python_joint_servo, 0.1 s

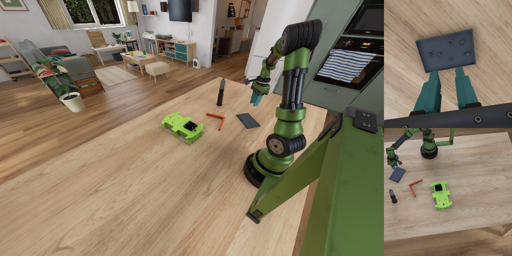R joints 25 21 -38 106 -4 69 37, 220 -322 140, 0 1 -100, 82 -57 0, 26. Camera 37 439 553, 50 -54 -67, -73 -68 0
arm.servo_j([0.429, 0.358, -0.655, 1.852, -0.071, 1.203, 0.652])
arm.gripper.move(0.026)

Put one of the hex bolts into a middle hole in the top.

arm.servo_j([0.439, 0.375, -0.650, 1.867, -0.048, 1.165, 0.648])
